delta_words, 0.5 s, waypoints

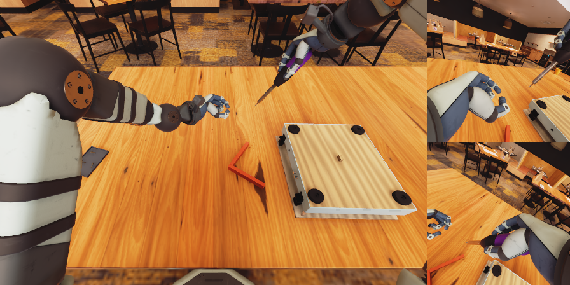R 184 256 456, -38 92 -8, 1 9 100, 24, tips 13 16 105, 18 52 106, 3 54 106, -10 45 102. L 48 380 444, 91 42 1, 0 2 -100, 3, tips 14 -28 90, 15 -51 92, 5 -36 62, -8 -34 56. Base. Head 0 50. Camera 555, 0 77 64, 100 0 0

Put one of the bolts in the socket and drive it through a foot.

R right 65 down 44 away 2 tipaway 3 ccw 13 tipright 22 close 14t500522495i499490496m501490495r499499500 L left 122 up 10 near 41 tipaway 3 cw 5 tipleft 25 open 1t500500500i500499500m500500499r500500500 B500500500
